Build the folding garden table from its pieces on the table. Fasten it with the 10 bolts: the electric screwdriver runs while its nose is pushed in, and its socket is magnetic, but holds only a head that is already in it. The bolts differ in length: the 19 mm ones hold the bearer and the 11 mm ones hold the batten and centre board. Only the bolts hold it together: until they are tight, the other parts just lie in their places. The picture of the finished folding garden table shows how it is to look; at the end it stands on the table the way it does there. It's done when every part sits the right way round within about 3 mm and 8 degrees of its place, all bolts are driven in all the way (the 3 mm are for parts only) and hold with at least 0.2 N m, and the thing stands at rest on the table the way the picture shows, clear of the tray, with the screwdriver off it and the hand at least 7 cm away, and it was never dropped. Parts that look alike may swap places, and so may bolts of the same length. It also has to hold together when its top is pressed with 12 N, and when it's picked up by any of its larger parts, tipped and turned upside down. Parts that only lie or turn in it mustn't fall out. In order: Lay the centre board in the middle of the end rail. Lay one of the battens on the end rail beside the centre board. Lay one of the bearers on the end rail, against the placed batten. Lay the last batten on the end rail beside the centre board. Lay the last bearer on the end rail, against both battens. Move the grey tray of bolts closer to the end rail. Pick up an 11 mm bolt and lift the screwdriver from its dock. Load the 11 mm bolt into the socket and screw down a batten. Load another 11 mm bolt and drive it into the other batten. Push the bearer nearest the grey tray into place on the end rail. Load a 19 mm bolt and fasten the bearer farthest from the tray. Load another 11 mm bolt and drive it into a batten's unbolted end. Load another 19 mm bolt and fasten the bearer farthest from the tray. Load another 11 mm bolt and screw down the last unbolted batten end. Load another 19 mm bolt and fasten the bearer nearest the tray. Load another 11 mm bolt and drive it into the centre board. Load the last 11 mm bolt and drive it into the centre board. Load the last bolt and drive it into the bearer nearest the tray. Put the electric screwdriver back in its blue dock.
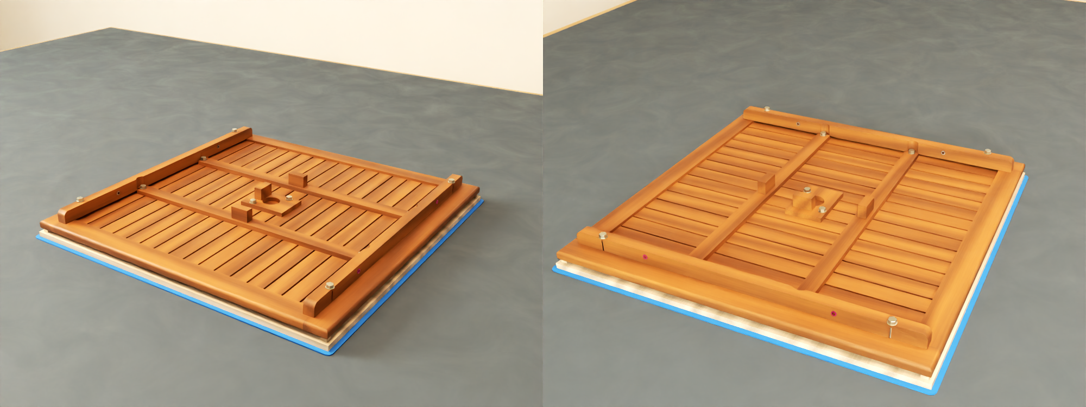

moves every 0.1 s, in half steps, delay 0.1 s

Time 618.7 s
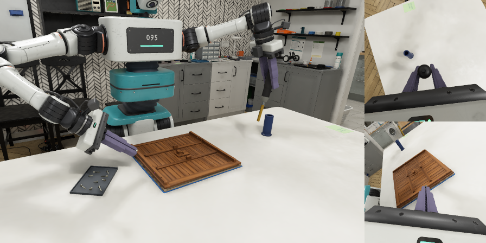C521 R464594432571563532500546411001e356526443 L584551486530595512531502405034e581488552

R552478523473472439500 L417506426475552522500
R548480520473478442500 L412508433471556522500
R539482518474484450500 L409506441467560519500
R530484514479488459500 L411506449463562516500
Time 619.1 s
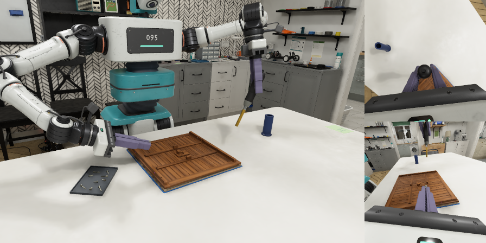C521 R476590437586531539536516408001e359536443 L563553469511598483489484402034e582490550

R521488510485492472500 L412506455462560513500
R513494507492494484500 L412504464458560510500
R505498504496498493500 L411502471454558506500
L412502478449556501500
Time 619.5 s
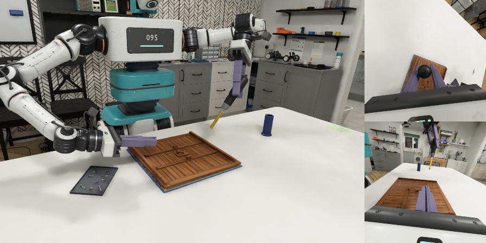C521 R480588439589518542543499410001e363543444 L544555460488588454451455426034e585498557

R500500500 L411500480447554498500
L418500484449548497500
L427500490453540497500
L442498496461532498500e499522521
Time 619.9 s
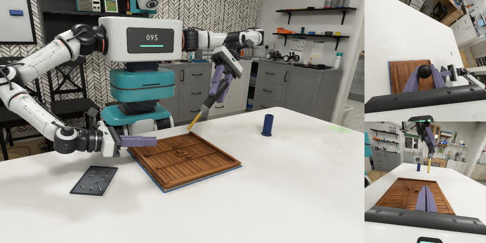C521 R480588439589518542542499409001e363543444 L527557455467567433429436470034e586508565

L460498500471522497500
L476498501483514497500
hold
hold
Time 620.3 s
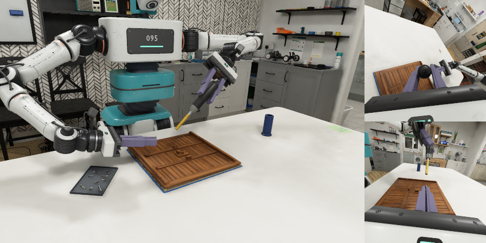C521 R480588439589518542542499409001e362544444 L519558455458555427425434493034e586512567

hold
hold
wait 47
L496498500502500499500
L487496496504498491500
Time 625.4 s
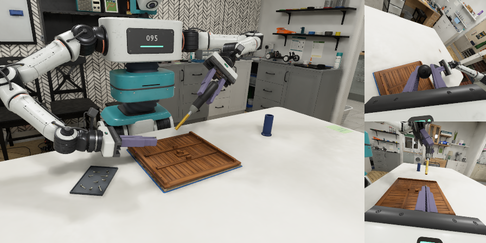C521 R480588439589518542542499409001e362544444 L519558455458555428425434493034e586512568

R504500503 L476490488509496482500
R512502510498506501500 L462484479516494469500
R523502515499512503500e494494501 L452480473522492460500
R534500518499514503500 L446474469525490453500
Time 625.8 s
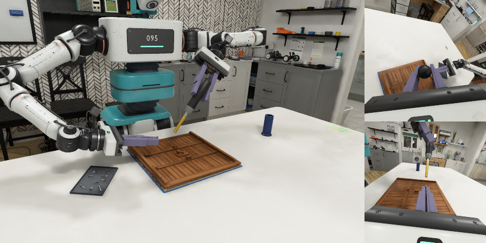C521 R482588441590519539540499408001e362544444 L513556452472568433415450484034e586507555

R542498521498512501500 L444472470529490451500
R547498521500510500500 L446472474528492454500
R546498519501508502500 L449474479525494460500
R537498515 L460480487518496470500
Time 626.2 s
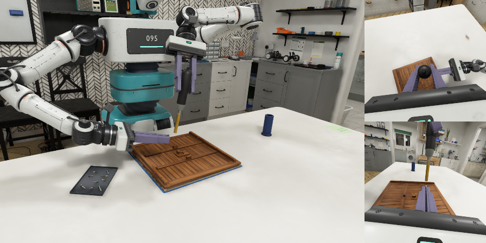C521 R492588445593520531532499405001e363545444 L503550446505586449405488471034e567486520

R522498509500502500500 L474488493511498481500
R511498503 L489494497e469482484
hold
L500498500500500500500
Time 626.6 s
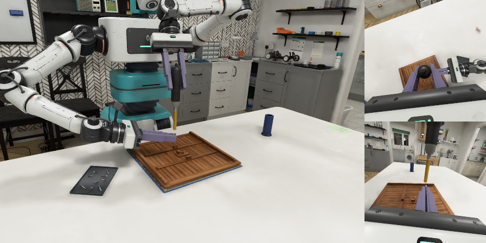C521 R496587447593520530530499405001e366547443 L498547445517588455405502469034e552478509

hold
R498500501
hold
hold
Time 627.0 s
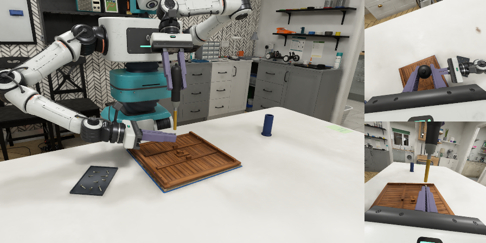C521 R496588447593520530530499405001e366547443 L498547445517588456405502469034e552478509

hold
R500500500
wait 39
R501496502
R497488504
R496484505
R497486504
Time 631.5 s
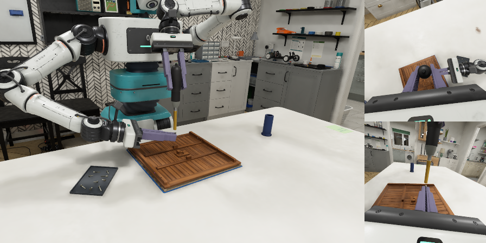C521 R496586447593520530530499405001e366546443 L498547445517588456405502469034e552478509

R500490500500498500500
hold
R500498500
hold
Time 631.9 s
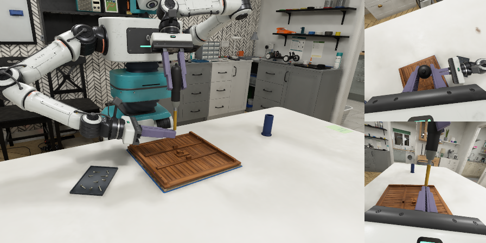C521 R496584447593521530531499405001e365544442 L498547445517588455405502469034e552478509

hold
R498498501
hold
R499500498
R501500497500504500500
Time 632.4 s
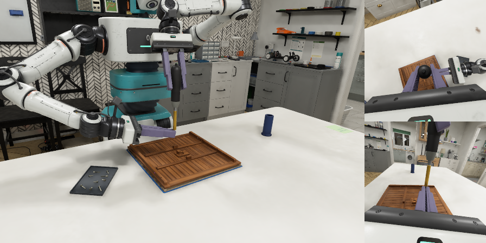C521 R495584448593520530531499405001e365544442 L498547445516588456405502469034e552478509

R502498499500514500500 L501498502502500499500
R500498500500522500500
R499498498500524500500
R499500498500518500500
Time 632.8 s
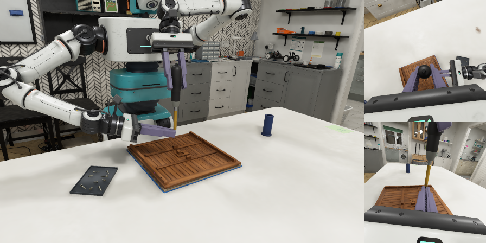C521 R496584448596521519520499402001e362545444 L498547445517588456405502469034e552478509

hold
hold
R500498500
hold
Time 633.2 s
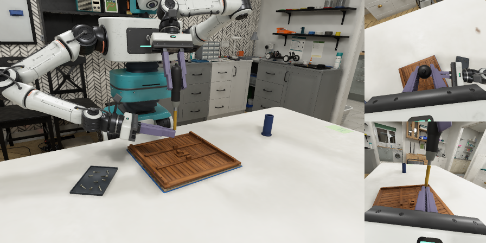C521 R496584447597521514514499401001e360546446 L498547445517588455405502469034e552478509

hold
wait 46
R500500500500502500515
R500500500500502500512
hold
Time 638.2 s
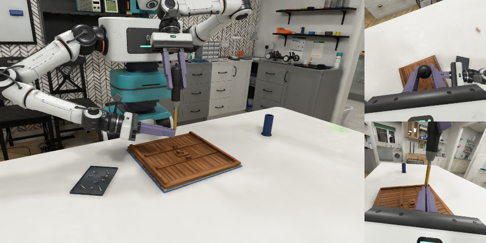C521 R496584448597521513514499401001e360545446 L498547445517588456405502469034e552478509

hold
L499498498
hold
R498500501
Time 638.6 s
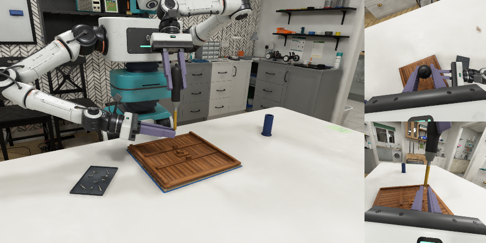C521 R496584447597521513513499401013e360546447 L498547445517588456405503469034e552478509

R493500499
R481500498
R467500492501500506500
R452504484502500517500 L496500502
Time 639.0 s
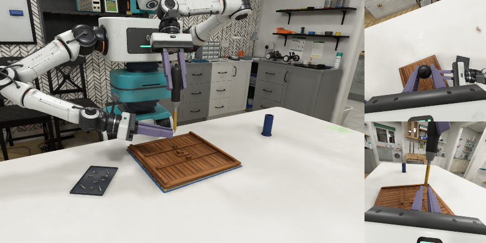C521 R493584447597521513514500401013e359545448 L498547445517588456405503469034e552478509

R437510474502502530500 L490504503500504500500
R429516467502502539500e473410491 L482510505500508500500
R435516466501504542500 L474516507500512500500
R442518469501504542500 L468520507500514500500
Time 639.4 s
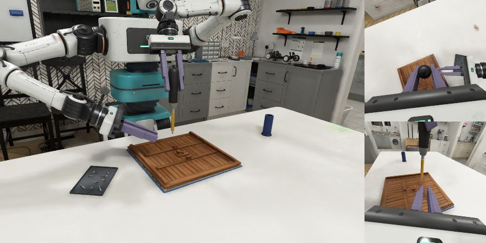C521 R479586441589544512512504401013e353529446 L496549445515588456404502473034e552478508

R444516470503506541500 L468522507500514500500
R434520464502508548500e495480503 L455530509501518502500
R415526453500510561500 L433542514503526501500
R401530443500512570500 L426548518500530500500
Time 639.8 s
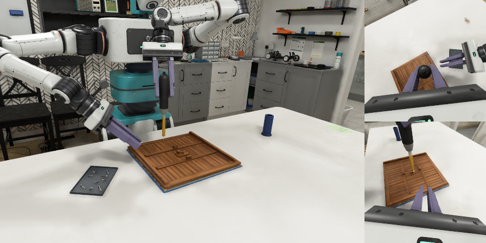C521 R465590434569572509505508400013e350519446 L487556447509589454401502486034e550481505

R395532439498514571500 L433550519500528500500
R399534444495514570500 L451548514501524502500
R410538452494514564500 L466542508501516502500
R427540463495512552500 L482530505500508500500
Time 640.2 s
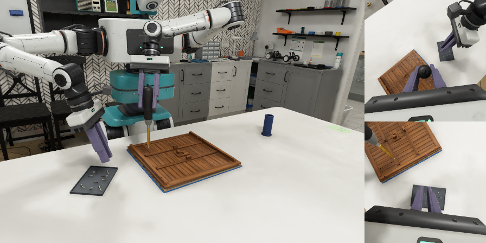C521 R445597423531595503492505400013e355517442 L475566450500589454400502504034e545487499

R445540476497508538500 L492518502
R465534489498504523500 L497508499
R485524497499502512500
R497514499
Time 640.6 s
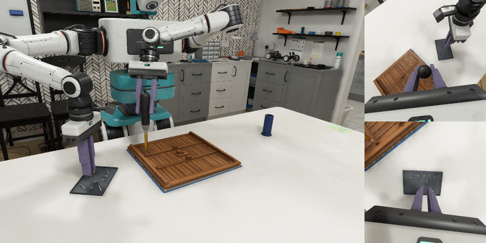C521 R432606416501600499484499401013e362519437 L472571450498589454400502508034e543490498

R500506500
hold
hold
hold
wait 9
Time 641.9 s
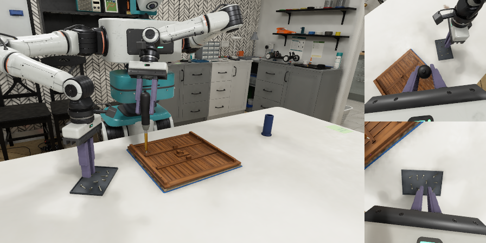C521 R432607416500600499484499401013e363519436 L472571450499589454400502507034e543490498

hold
hold
hold
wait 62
R502502499500500500496 L498502501
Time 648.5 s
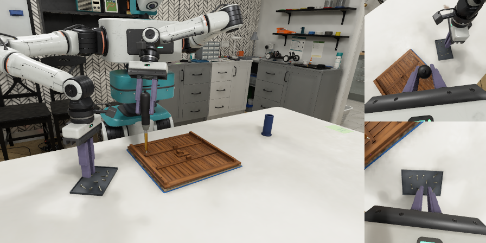C521 R432607416500600499484499401013e363519436 L472571450499589454400502507034e543490498

R504506500 L496506497
R508514498500500500495 L496508497
R511522495500500500504 L497508499
R509522495 L497506499
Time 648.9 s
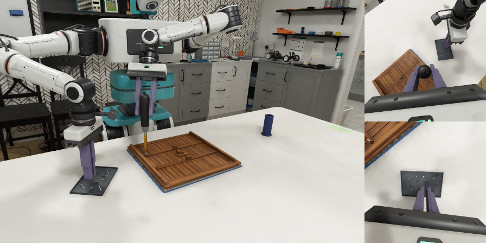C521 R433608416500600499484499401007e364520436 L472572450499589454400502507034e542490497

R505520497 L498502501
R502514499 L498500501
R500508500 L500504500
R500504500500500500492 L500506500
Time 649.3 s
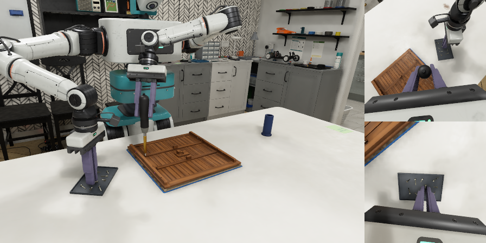C521 R434613415500600499484499401007e366521434 L472573450499589454400502507034e542491496

L500506500
R500502500
L497500499
hold
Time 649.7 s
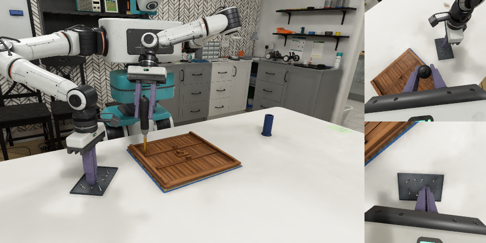C521 R434613415500600499484499401001e366522434 L472575450499589454400502507034e542492496

L500498500
L502498499
L503498501
L501498502
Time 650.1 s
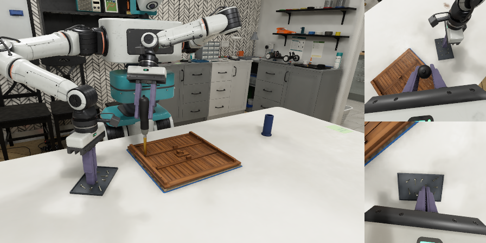C521 R434613415500600499484499401001e366522434 L472575450499589454400502508034e542492496

hold
L498498501
L499498498
L499496498
hold
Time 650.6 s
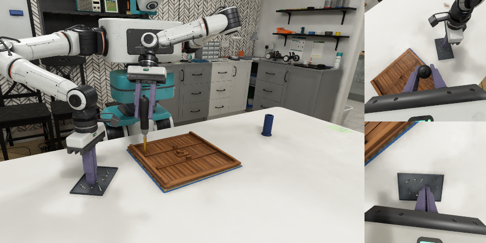C521 R434613415500600499484499401001e366522434 L472575450499589454400502507034e542492496

hold
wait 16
R500498500 L500500500
R499492503 L500504500
R504482503499498498500 L500508500
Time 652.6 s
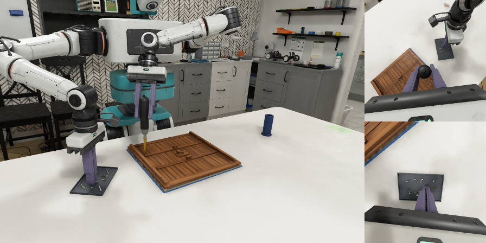C521 R434613415500600499484499401001e366522434 L472575450499589454400502508034e542492496

R508472503502496495500 L500510500
R519468506506492486500 L500512500
R532468515510488475500 L500512500
R549472526514482461500
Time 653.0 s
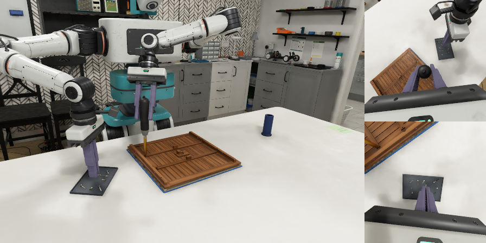C521 R437606417508600502489503401001e364520436 L472576450499589454400503507034e542492496

R566474536519478450500 L498510501
R574476539519474441500e476504519
R575476538517474437500
R577476537514476435500
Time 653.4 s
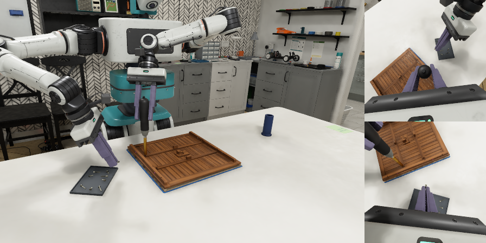C521 R451600425543588519511516402001e358520440 L472576450499589454400503507034e541492496

R578474539513478433500 L500510500
R577468537510482432500
R575466536507484431500
R566470532506488436500
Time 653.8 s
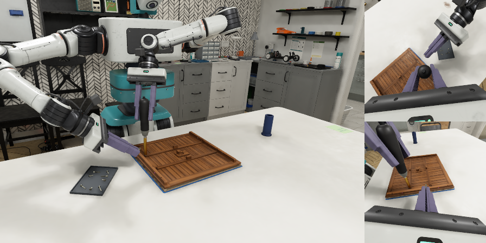C521 R468594433576555535534513407001e357527441 L472576450499589454400503507034e541492496

R555472528505490444500
R540476522502494456500
R527482513501498470500
R514490506499498485500 L500510500
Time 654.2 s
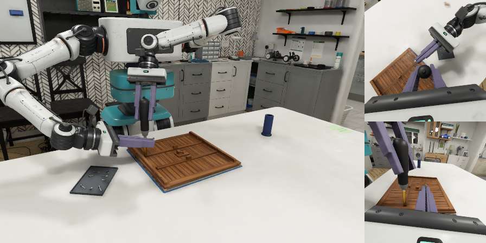C521 R479589438588523541542501409001e362539442 L472576450499589454400503507034e541492496

hold
L498510501
hold
hold
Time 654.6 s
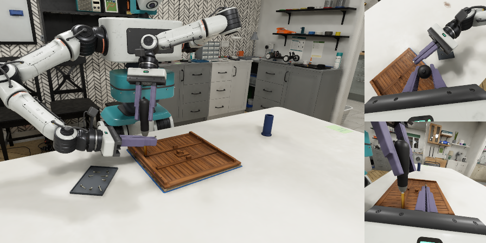C521 R480588439589519542543498410001e363541442 L472576450499589454400503507034e541492496

hold
hold
L497510499
hold
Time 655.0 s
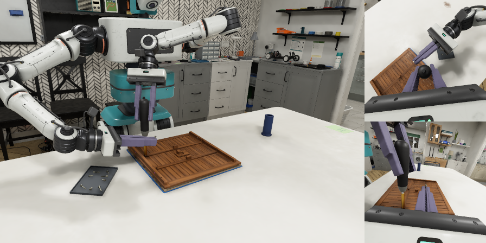C521 R480588439589519542543498410001e363541442 L472576450499589454400503507034e541492495

L500510500
L500510500
hold
hold
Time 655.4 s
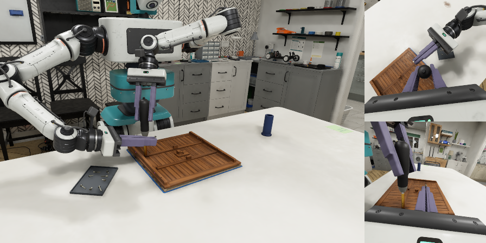C521 R480588439589519542543498410001e363541442 L472577450499589454400503507034e541493495

L498510501
hold
hold
hold
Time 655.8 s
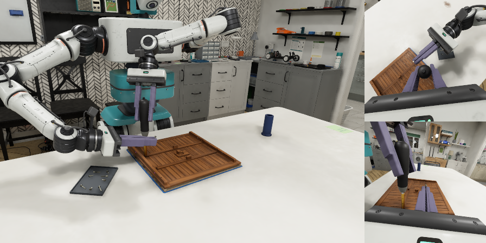C521 R480588439589519542543498410001e363541442 L472577450499589454400503507034e541493495

L497510499
hold
hold
hold
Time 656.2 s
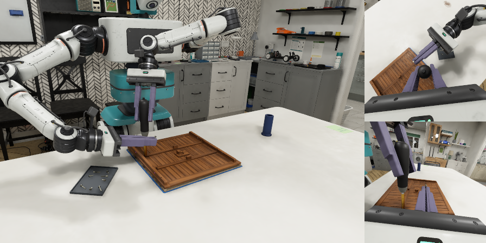C521 R480588439589519542543498410001e363541442 L471577450499589454400503507034e541493495

hold
R500502500
hold
hold
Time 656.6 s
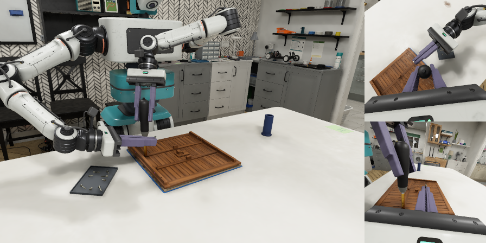C521 R480588439589519542543498410001e363541442 L471577450499589454400503507034e541493495

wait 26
L500506500
L500502500
L500494500
L500484500
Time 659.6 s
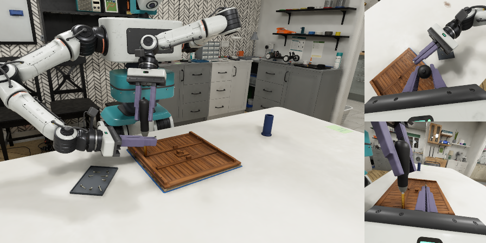C521 R480588439589519542543498410001e363541442 L472576450499589454400503507034e541492495

L506468499
L517448498
R508500503500494500500 L536440495
R516504505502486499500 L553436489
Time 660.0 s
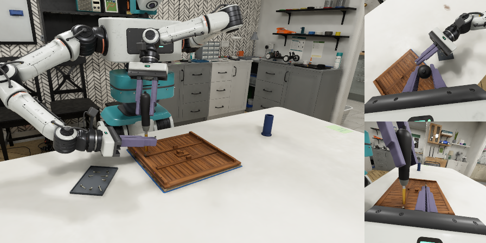C521 R480588439589519542543498410001e363541442 L473570449498589454400502508034e544489498

R527506509502478499500 L566432484
R535506511500474500500 L574434482
R542502517500476500500 L572442483
R545500522500480500500e565508478 L562454484
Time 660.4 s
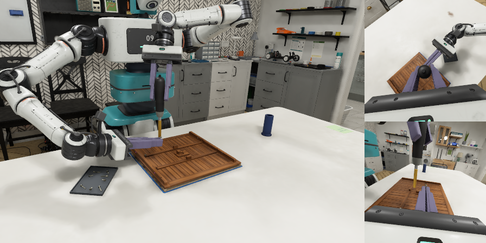C521 R485589440581518555556499417001e374545438 L487555446498589454400502508034e555484507

R539498523500488500500 L544466489
R530498523 L528474493
R518500518500500500500 L513486495
R511498512
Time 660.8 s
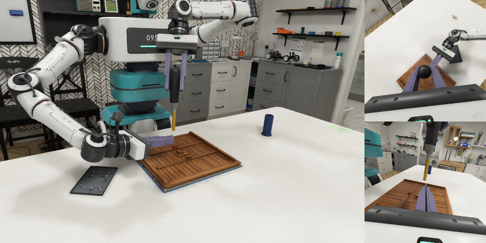C521 R493589445576518563564499423001e384547434 L498547444498589454400502508034e561483514

R506500504
R503500501
hold
hold
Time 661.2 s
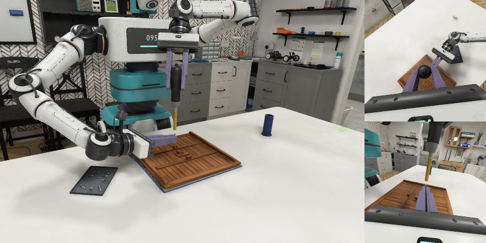C521 R495588447576518563564499423001e384547434 L498547443499589454400502507034e561483514

hold
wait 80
R500496500500496500500
R499488503500490500500
R499484503500486500500
